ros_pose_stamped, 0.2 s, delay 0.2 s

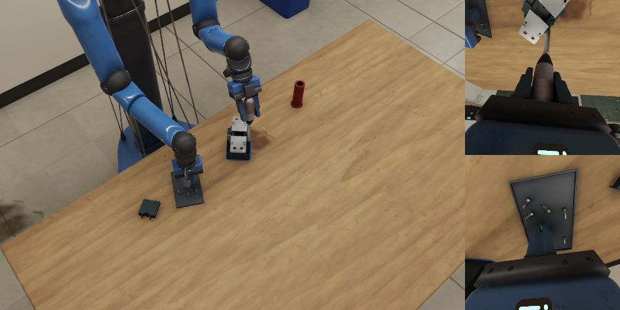R 486 -158 17, -2 1 -100, -43 -90 0, 3. L 525 79 229, 46 -12 -88, 26 97 0, 39. Base. Camera 1242 -577 1359, -45 37 -81, 64 77 -1
right_pose: {position: {x: 0.4864, y: -0.1583, z: 0.0166}, orientation: {x: -0.975, y: 0.220, z: 0.010, w: 0.002}}
right_gripper: {position: 0.0028}
left_pose: {position: {x: 0.5249, y: 0.0793, z: 0.2288}, orientation: {x: 0.126, y: 0.961, z: -0.032, w: 0.245}}
left_gripper: {position: 0.0389}
base: {forward: 0.0000, left: 0.0000, turn_left: 0.000}

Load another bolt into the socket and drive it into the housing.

right_pose: {position: {x: 0.4867, y: -0.1585, z: 0.0164}, orientation: {x: -0.975, y: 0.220, z: 0.010, w: 0.002}}
right_gripper: {position: 0.0000}
left_pose: {position: {x: 0.5244, y: 0.0798, z: 0.2242}, orientation: {x: 0.127, y: 0.962, z: -0.033, w: 0.240}}
left_gripper: {position: 0.0010}
base: {forward: 0.0000, left: -0.0001, turn_left: 0.000}
